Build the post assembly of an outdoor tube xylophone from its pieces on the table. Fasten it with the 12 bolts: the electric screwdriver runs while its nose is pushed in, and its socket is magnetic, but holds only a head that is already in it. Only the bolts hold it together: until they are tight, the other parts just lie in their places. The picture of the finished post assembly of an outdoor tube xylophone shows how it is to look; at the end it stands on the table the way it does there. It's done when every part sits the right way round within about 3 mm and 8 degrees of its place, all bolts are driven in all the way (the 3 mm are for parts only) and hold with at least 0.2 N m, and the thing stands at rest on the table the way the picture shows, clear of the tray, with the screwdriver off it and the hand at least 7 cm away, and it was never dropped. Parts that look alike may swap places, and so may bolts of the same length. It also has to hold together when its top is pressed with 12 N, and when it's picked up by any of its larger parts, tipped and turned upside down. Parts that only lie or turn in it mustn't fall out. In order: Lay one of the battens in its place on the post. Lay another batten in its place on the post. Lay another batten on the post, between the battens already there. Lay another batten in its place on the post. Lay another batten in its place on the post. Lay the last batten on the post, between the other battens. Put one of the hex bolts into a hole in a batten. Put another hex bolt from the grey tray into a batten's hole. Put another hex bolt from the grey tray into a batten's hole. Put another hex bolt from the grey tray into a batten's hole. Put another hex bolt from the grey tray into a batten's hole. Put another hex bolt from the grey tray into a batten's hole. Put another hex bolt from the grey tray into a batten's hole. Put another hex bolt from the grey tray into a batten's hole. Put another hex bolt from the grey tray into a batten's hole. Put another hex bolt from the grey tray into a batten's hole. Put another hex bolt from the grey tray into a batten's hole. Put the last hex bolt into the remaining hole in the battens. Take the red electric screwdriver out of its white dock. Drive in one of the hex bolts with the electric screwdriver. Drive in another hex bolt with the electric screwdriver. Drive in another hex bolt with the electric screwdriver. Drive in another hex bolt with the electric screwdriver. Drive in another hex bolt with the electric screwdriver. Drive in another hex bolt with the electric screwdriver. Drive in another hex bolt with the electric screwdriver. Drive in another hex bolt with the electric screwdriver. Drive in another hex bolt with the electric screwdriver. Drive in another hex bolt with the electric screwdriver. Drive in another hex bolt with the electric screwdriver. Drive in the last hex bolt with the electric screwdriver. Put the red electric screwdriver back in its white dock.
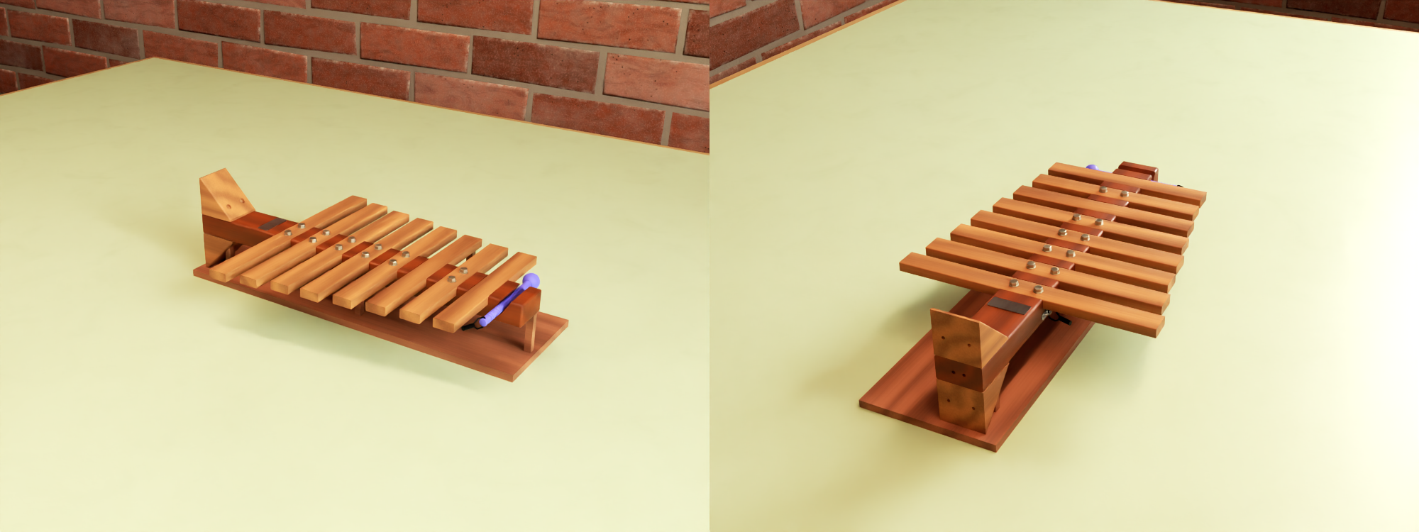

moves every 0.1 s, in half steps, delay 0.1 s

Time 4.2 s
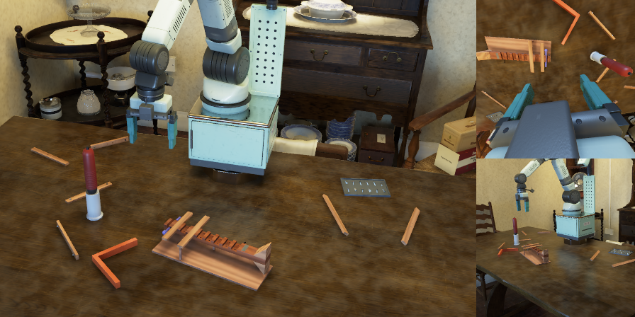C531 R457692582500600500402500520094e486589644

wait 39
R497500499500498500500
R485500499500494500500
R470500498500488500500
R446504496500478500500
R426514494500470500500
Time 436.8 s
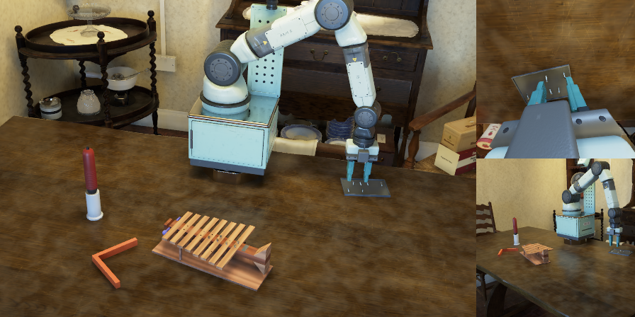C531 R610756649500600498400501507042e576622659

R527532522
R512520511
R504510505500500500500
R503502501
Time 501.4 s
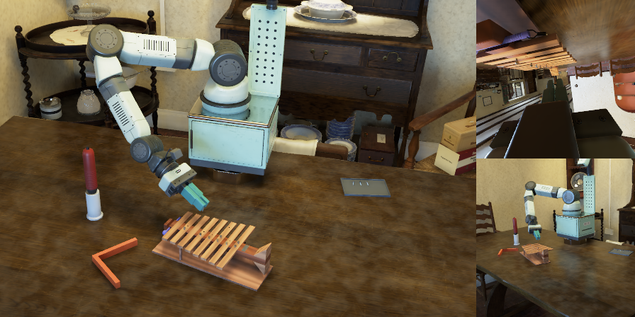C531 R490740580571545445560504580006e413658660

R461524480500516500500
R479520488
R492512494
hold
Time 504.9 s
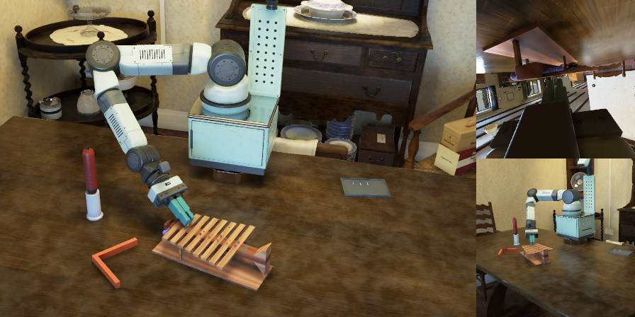C531 R481749576562545436570503571006e411671667

R503502501500490500500
R503502501500490500500
R501502502500494500500
hold
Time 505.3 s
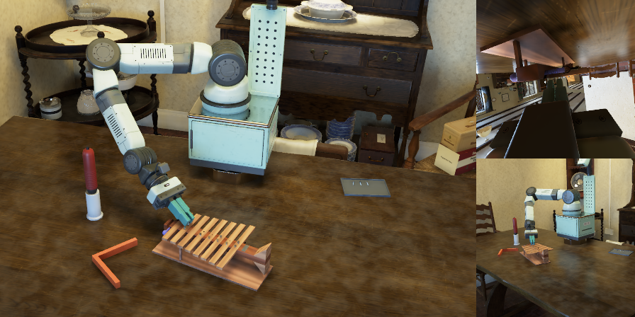C531 R481749576566545439567504575006e411667662

R500500500500504500500
R497500499500510500500
R497500499500512500500
R497502499500512500500
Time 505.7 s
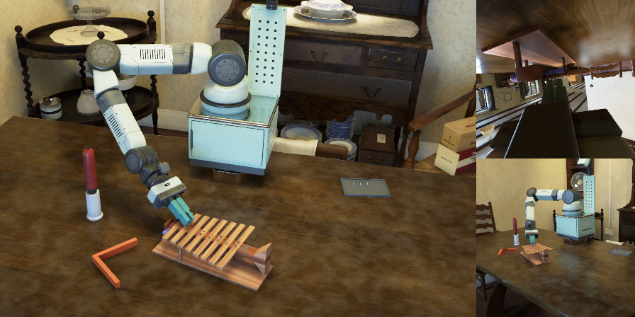C531 R481749576563545437569504572006e411669665

R497502497500514500500
R499502496500510500500
R499502498500506500500
hold
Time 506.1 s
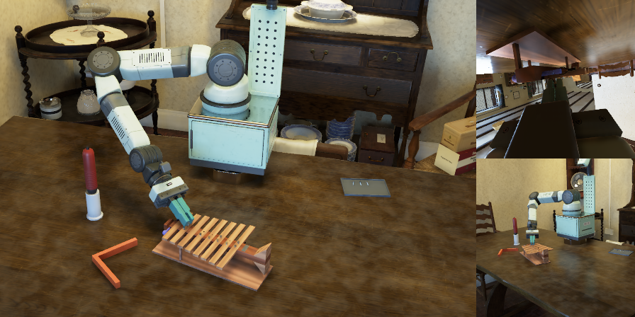C531 R481750576558545432575503566006e410678673

R502504499500496500500
R502502499500490500500
R503502501500488500500
R503502501497490497500
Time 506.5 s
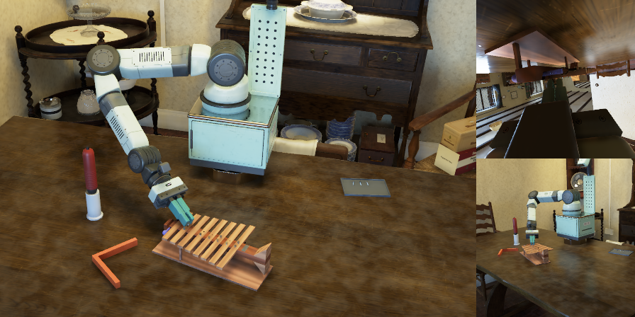C531 R481750576561544434572504569006e410676671

R501500504491494493500
R501500502488502489500
R498498501490506489500
R498498501490502489500
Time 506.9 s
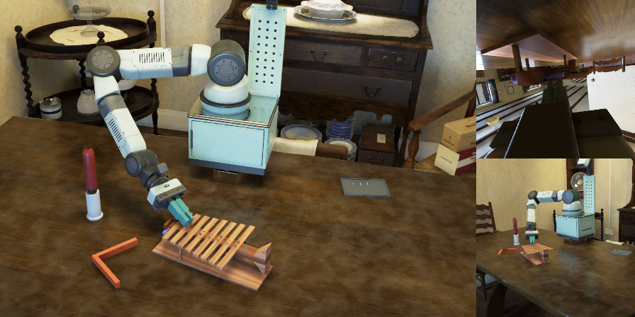C531 R481750576564536432572504570006e410676669

R499498503488498489500
R499498503488498489500
R499500503490498489500
R498502501
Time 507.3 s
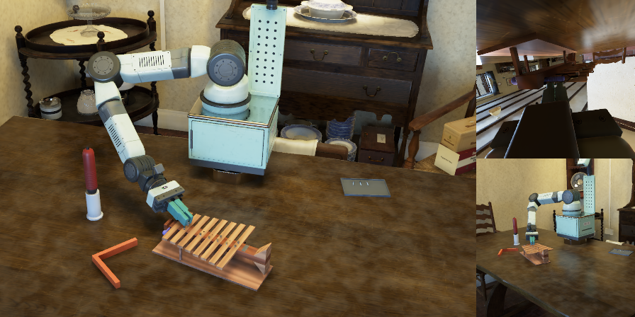C531 R481749576567525430571504570006e411681672

R500504500497500499500
R500504500
R500504500
hold
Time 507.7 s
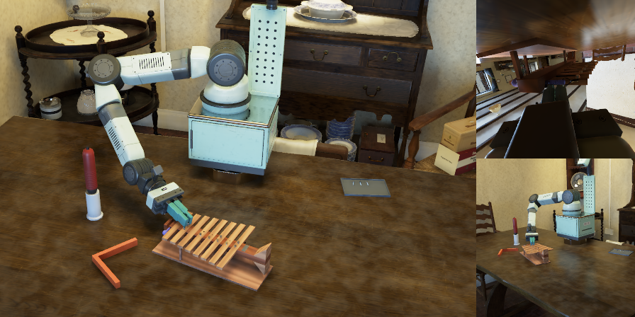C531 R480750577567523430571504570006e411683672

R500504500
hold
hold
R500502500
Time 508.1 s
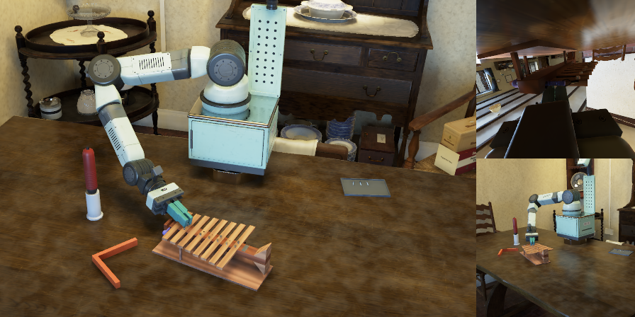C531 R480750577568522430571504570006e411684672

hold
hold
hold
hold
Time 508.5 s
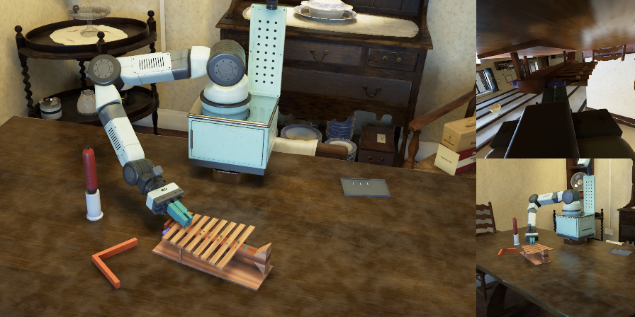C531 R480750577568522430571504570006e411684672

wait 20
R500500500
R500498500
hold
R500498500500500500514
R500498500500500500506
hold
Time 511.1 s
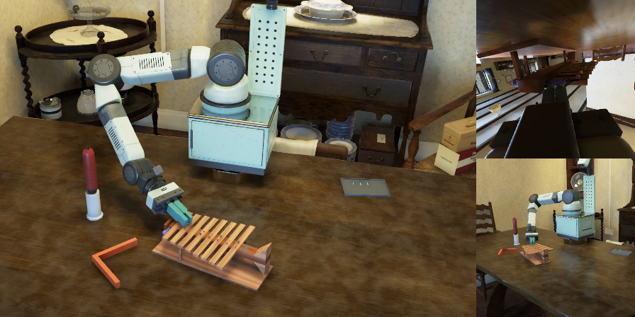C531 R480750577568523430571504570011e411683672

R500498500
R500494500499500498497
R505484502500498500500
R511474507500494500504
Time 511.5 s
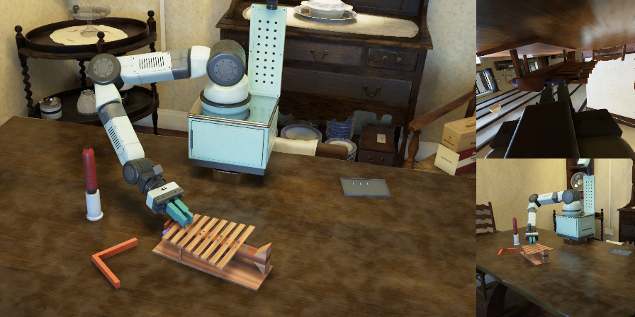C531 R480749577568522430571504570012e411683672

R521466512500482500500
R534466518500466500500
R545472525501452502500
R548480528501444502504
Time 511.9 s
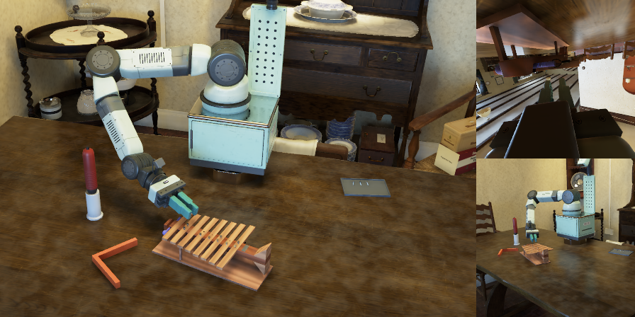C531 R485743579576523439562504578016e411672665

R549486532501438504500
R552488533501438504503
R557488535502436506500
R562490538502438506503
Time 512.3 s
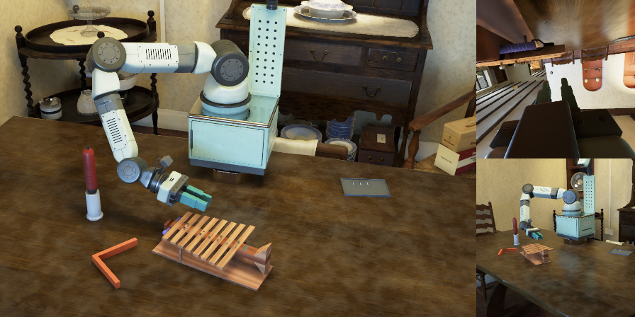C531 R495739585594525475524505597023e418658642

R565492541501438508500
R572494543499438509503
R577496545498440511500
R583496550496440512503e583474421
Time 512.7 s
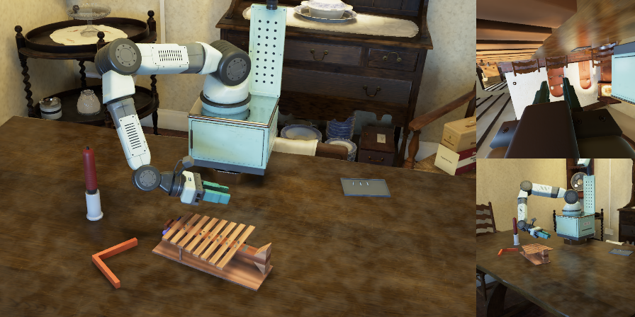C531 R509737594593530519479504598029e432652622

R587496555494442515500
R590500553493444515500
R592504553488448515500
R592506553486452513505
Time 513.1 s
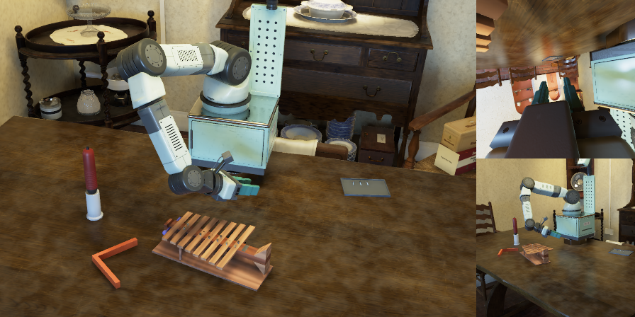C531 R527737605574541554440504580032e451646606

R590508553484456514500
R587510555484458514503
R590508558481460513500e620474473
R590506558479464514500
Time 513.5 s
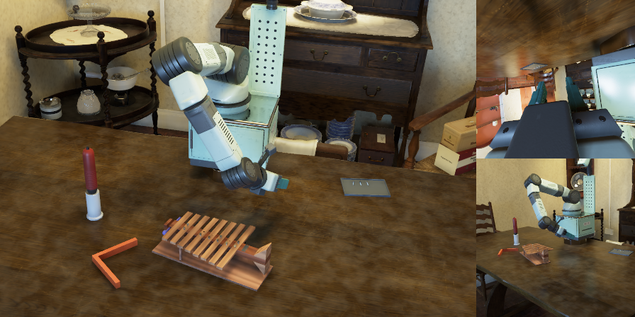C531 R546739616548554569417504555040e476640596

R589506556477466512500
R586506553474468511500
R589508554472470510500
R588514552471474508505
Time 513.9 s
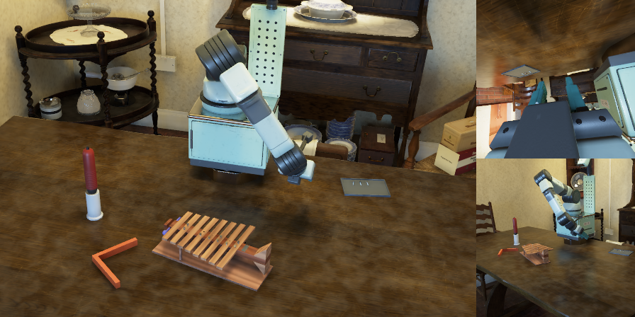C531 R565740628525568569405503532040e503634595

R587516550468476507500
R589518550466478505500
R589518550463480504500
R592520551459482504497
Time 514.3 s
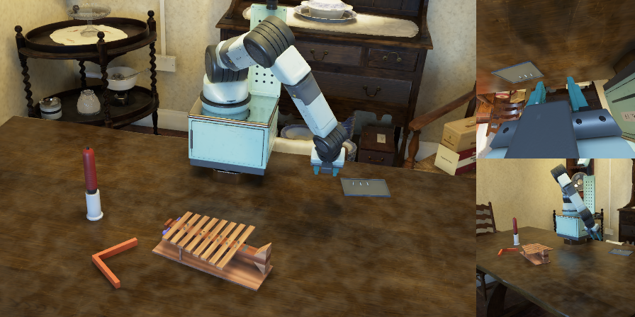C531 R583743639509583554401502513045e532627604

R590526551455484505500e636474622
R583532551453486504500e627486634
R582536552452490502500e617496648
R580538548453492499500
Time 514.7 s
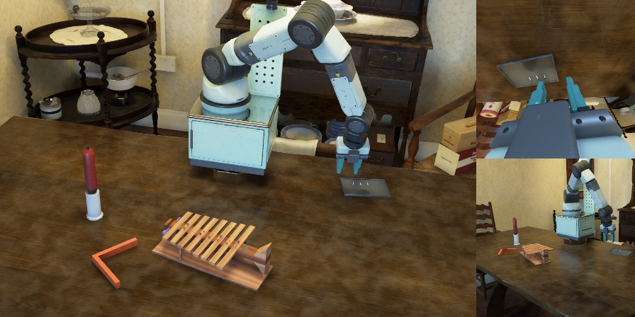C531 R602749650501596527400501500042e560622628

R575540544460496499500
R563544542468498500500
R547542530480498498500
R525532517491500499500
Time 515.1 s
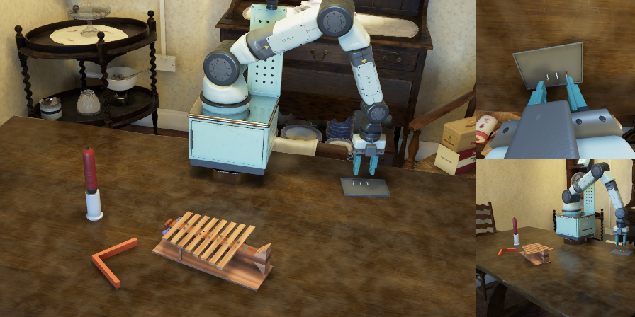C531 R617757660500600499400500496042e579627659

R510520505
hold
R500502500
hold
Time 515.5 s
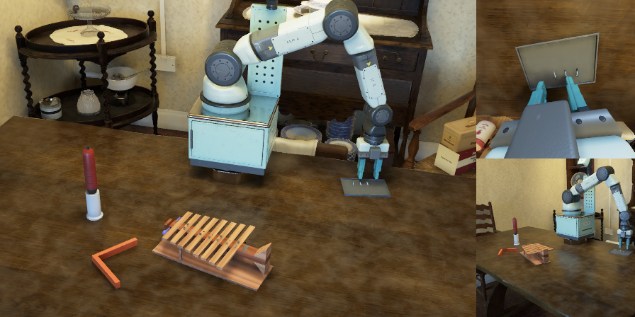C531 R621762662501600495400500496042e583631665

hold
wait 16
R500500500500500500469
R499504498
R499510498
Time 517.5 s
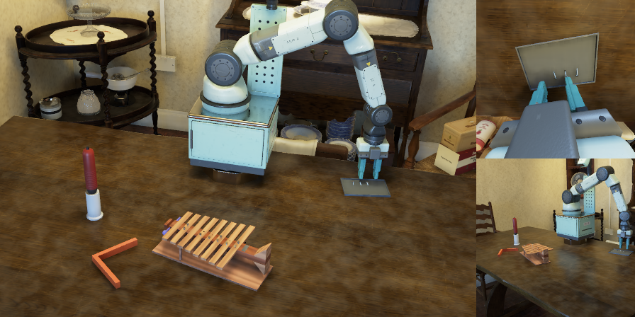C531 R621762662501600495400500496031e583631665

R501514496
R501512497
R499508498
hold
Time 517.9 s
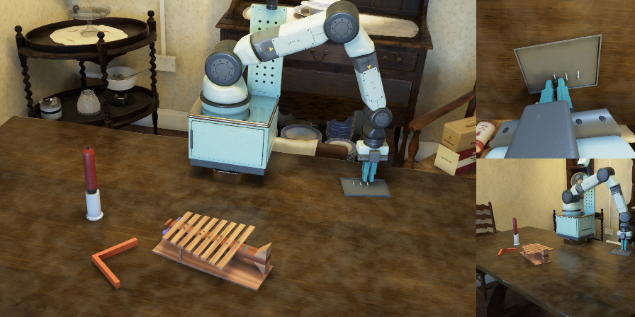C531 R621764662501600495400500496011e583633664

hold
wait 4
R500502500
R500506500
R500508500
